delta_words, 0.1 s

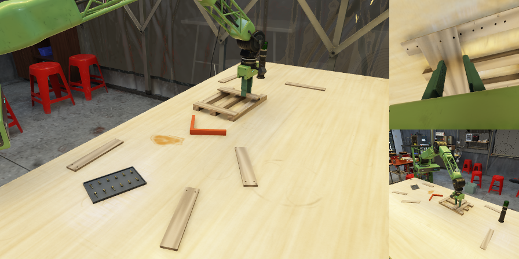R 234 467 1263, 0 100 1, -60 1 -80, 37. Base. Camera 506, 0 45 89, 100 0 0

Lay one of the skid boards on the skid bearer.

R down 4 ccw 1 close 10
